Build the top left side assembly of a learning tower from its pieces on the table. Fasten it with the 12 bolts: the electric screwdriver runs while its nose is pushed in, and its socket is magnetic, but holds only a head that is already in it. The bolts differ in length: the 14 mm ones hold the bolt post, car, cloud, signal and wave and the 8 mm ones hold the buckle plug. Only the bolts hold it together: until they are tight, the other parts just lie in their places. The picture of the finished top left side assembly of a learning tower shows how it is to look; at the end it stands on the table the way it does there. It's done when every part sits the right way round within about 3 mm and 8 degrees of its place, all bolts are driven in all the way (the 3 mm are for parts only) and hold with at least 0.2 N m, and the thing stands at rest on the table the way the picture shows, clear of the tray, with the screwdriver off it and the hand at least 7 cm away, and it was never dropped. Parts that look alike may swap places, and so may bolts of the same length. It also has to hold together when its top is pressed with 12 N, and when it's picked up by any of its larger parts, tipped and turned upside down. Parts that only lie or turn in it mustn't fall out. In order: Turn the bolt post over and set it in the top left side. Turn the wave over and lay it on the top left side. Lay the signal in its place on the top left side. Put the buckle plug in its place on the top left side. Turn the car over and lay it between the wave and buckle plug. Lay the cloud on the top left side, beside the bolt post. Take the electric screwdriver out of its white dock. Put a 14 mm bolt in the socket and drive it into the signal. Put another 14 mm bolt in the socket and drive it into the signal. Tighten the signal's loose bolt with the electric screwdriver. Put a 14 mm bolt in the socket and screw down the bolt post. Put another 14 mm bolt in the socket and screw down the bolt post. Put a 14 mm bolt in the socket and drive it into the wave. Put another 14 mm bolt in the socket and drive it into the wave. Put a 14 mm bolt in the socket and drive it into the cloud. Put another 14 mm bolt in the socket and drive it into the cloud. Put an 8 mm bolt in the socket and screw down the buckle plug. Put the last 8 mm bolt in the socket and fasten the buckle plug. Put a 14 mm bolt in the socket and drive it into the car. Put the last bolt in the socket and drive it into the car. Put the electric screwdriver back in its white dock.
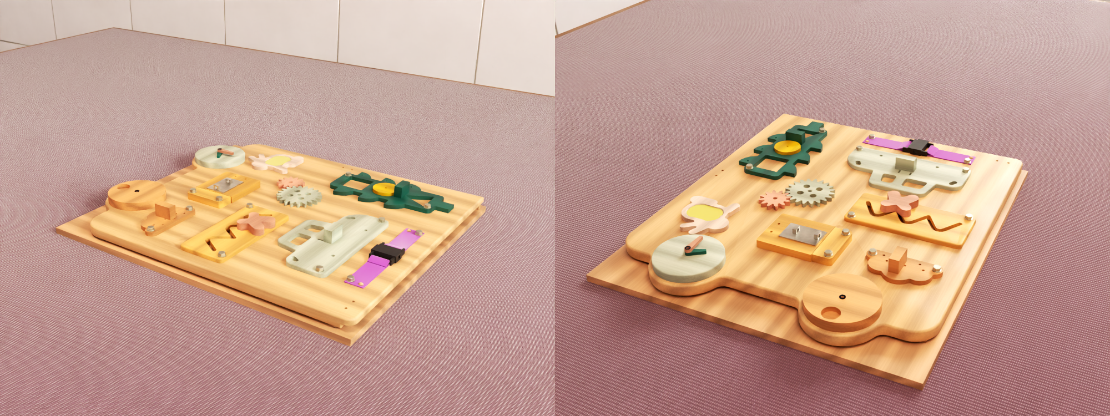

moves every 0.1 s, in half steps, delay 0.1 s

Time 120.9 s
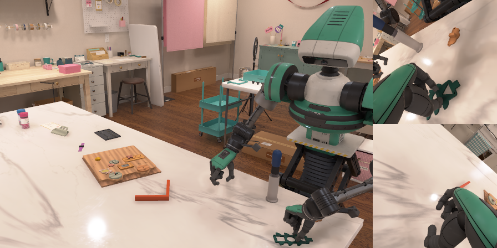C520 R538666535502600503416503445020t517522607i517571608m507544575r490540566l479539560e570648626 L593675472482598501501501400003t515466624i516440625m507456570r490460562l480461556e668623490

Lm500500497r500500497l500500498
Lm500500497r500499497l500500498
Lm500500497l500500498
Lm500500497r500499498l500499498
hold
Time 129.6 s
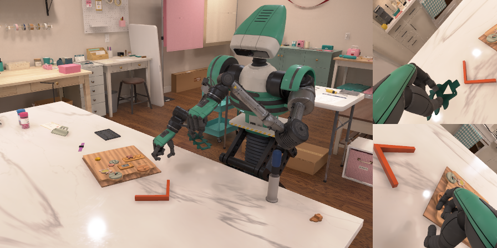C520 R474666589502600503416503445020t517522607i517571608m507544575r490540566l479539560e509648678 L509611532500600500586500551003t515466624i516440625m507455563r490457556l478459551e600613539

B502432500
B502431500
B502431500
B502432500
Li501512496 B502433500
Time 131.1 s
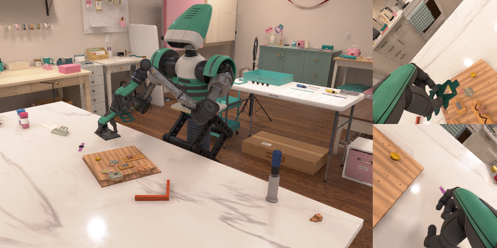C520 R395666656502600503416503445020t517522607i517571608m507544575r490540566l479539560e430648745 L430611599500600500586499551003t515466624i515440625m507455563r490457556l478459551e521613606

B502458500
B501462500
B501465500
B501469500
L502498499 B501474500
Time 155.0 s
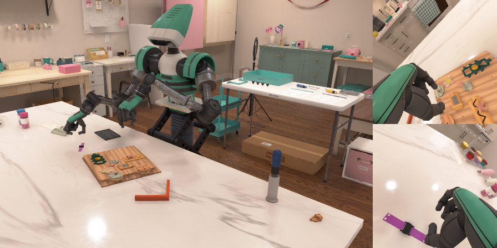C520 R354666656500600499401500484015t517526607i517569608m506544574r490540566l479539560e401641740 L437625595500600499580501560018t515477625i515431626m506457574r490460566l479461560e528620626

L573446468502496499500
L568448471500496500500
L553458476
L536472482e522478496
L520484490501498497500
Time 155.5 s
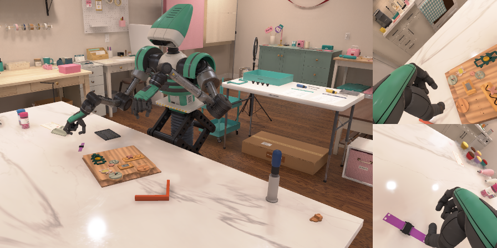C520 R354666656500600499401499484016t517526606i517569608m506544574r490540566l479539560e401642740 L455612587499600499578501562018t515477625i515431626m506457574r490460566l479461560e541612625

L507494496
R500498500 L500500500500500500500
L500500500
hold
B500501500
B500509500
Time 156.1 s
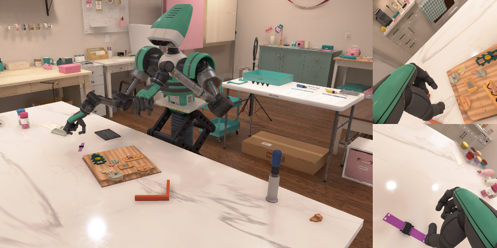C520 R354666656500600499401499484016t517526606i517569608m506544574r490540566l479539560e401642740 L456611587500600500578500562018t515477625i515431626m506457574r490460566l479461560e541611625

B501520500
B501525500
B501521500
hold
hold
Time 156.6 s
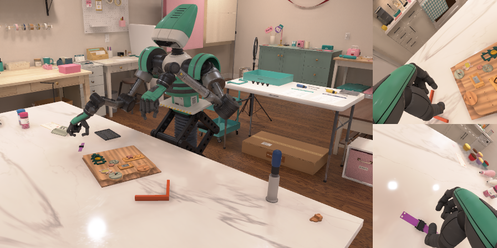C520 R362666649499600500401499484016t517526606i517569608m506544574r490540566l479539560e408642733 L464612579499600500578500563018t515477625i515431626m506457574r490460566l479461560e548611618

hold
hold
hold
hold
hold
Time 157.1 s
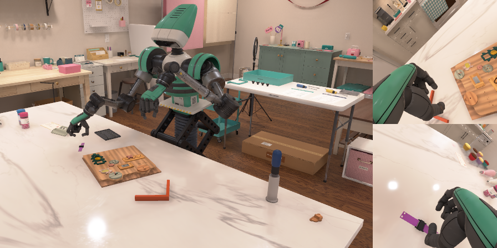C520 R361666649500600499401499484016t517525606i517569608m506544574r490540566l479539560e408642733 L463612580500600500578500562018t515477625i515431626m506457574r490460566l479461560e548611618

hold
hold
hold
hold
hold
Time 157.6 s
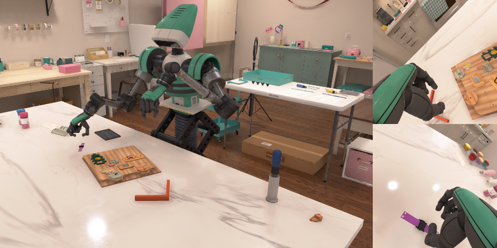C520 R361666649500600499401499484016t517526606i517569608m506544574r490540566l479539560e408642733 L463611580500600499578500562018t515477625i515431626m506457574r490460566l479461560e548611618

hold
hold
hold
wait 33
R500500500
R502506499
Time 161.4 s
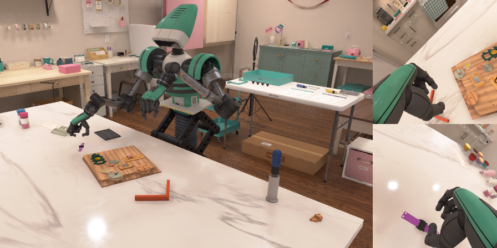C520 R361666649500600499401499484016t517525606i517569608m506544574r490540566l479539560e408642733 L463611580500600500578500562018t515477625i515431626m506457574r490460566l479461560e548611618

R504516498
R504526498500502500500
R505534497
R507538496e496500506
R505540497501502502500e489496510
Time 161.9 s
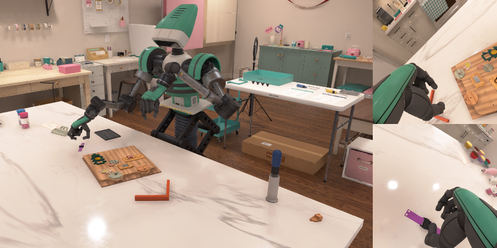C520 R362671649500600499401500485016t517525606i517569608m506544574r490540566l479539560e409643733 L463611580500600500578500562018t515477625i515431626m506457574r490460566l479461560e548611618

R502534499
R501528497
R502522499
R502516499
R502510499
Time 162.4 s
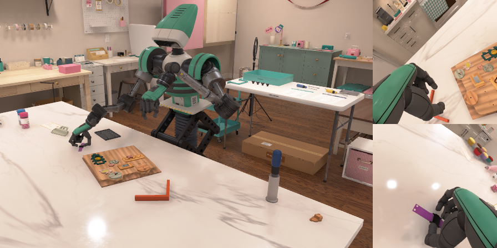C520 R362680648499600500401499485016t517525606i517569608m506544574r490540566l479539560e409643735 L463611580500600500578500562018t515477625i515431626m506457574r490460566l479461560e548611618

hold
R501502502
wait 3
Ri500499500
R498502501
R496502502
R498504501
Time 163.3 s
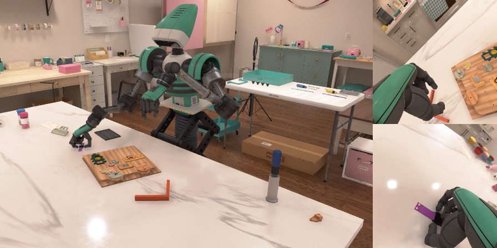C520 R363681648499600500401499485016t517525606i517568607m506544574r490540566l479539560e409643735 L463611580500600500578500562018t515477625i515431626m506457574r490460566l479461560e548611618

R498504501i500500501
hold
Rt500503500i500498500
Rt500505500i500495500
R500506500
Ri500495500
Ri501496500
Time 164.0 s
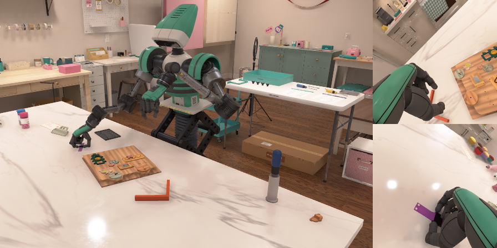C520 R362682648499600499401499485010t517528606i518564607m506544574r490540566l479539560e409643735 L463611580500600500578500562018t515477625i515431626m506457574r490460566l479461560e548611618

R500504500t501500500i500498500
Rm500500499r500500499l500500499
Rt500502499i500498499m500500497r500500497l500500497
hold
Rt500503499i500496499m500500497r500500497l500500497
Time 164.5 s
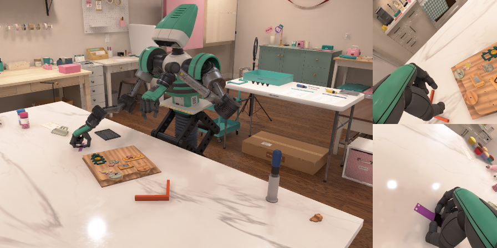C520 R362682648499600499401499485009t517529606i518563607m506544572r490540564l479539558e409643735 L463611580500600500578500562018t515477625i515431626m506457574r490460566l479461560e548611618

Rm500500497r500500497l500500497
Rm500500497e538518486
Rm500500497r500501498l500501498
Rm500500497r499501498
Ri501496499m500501498l500501499
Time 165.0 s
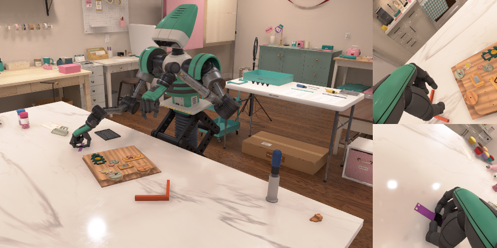C520 R362681648499600499401499485009t517530606i518563608m506544566r490541560l479540554e414645733 L463611580500600500578500562018t515477625i515431626m506457574r490460566l479461560e548611618

Rr500501498l500501499
Rr500501499
R500502500
R500500500e491496504
R500490500e479490508
R500476500e472486507
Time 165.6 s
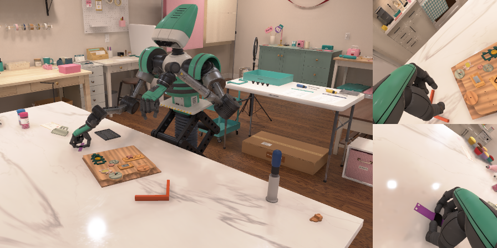C520 R362681648499600500401499486009t517530606i518563608m506545566r490542559l479541553e413645733 L463611580500600500578500562018t515477625i515431626m506457574r490460566l479461560e548611618

R504462500500498500500
R510454497499492498500
R519462493499478498500
R530474489500466500500
R542488486500454500500e489502528
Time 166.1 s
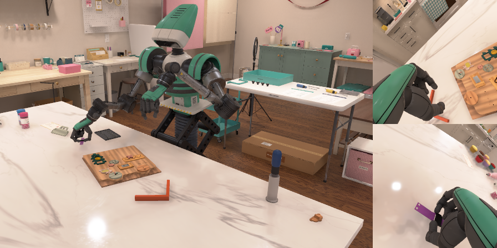C520 R365672647499600499403499474009t517530606i518563608m506545566r490542559l479541553e409643735 L463611580500600500578500562018t515477625i515431626m506457574r490460566l479461560e548611618

R548494485500446500500
R552496483500444500500
R553496485500442500500
R553496485500442500500
R552496483499442498500
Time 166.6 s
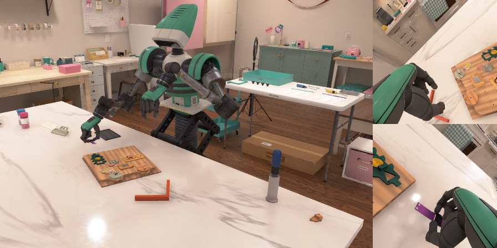C520 R379670643499600499428499431009t517530606i518563608m506545566r490542559l479541553e406644742 L463611580500600500578500562018t515477625i515431626m506457574r490460566l479461560e548611618

R552496483499442498500
R552496483499442498500
R552496483499442498500
R552496483500442500500
R550496484500444500500
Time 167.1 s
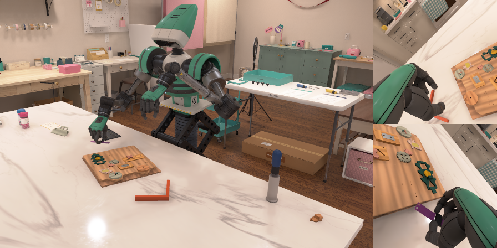C520 R395669638499600499480499402009t517530606i518563608m506545566r490542559l479541553e402641745 L463611580500600500578500562018t515477625i515431626m506457574r490460566l479461560e548611618

R552496483499444498500
R552496483499442498500t500501499
R552496483499442498500
R550498484499444498500
R547500483500448500500i500496498
